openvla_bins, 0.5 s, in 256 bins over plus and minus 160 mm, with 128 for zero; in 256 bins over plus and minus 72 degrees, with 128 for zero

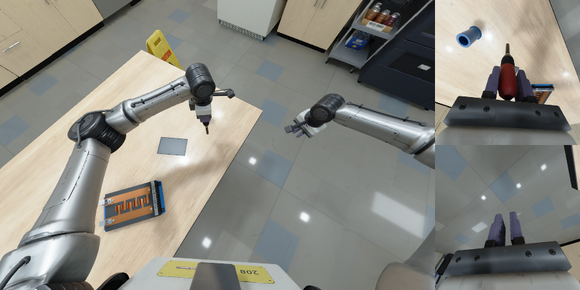R 358 -57 637, 0 36 93, -52 -80 31, 13. L -51 -119 580, -1 37 93, 9 93 -36, 30. Base. Camera 732, 0 -36 -93

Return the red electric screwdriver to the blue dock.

128 128 128 128 128 128 35 123 56 121 128 135 147 0 128 128 128
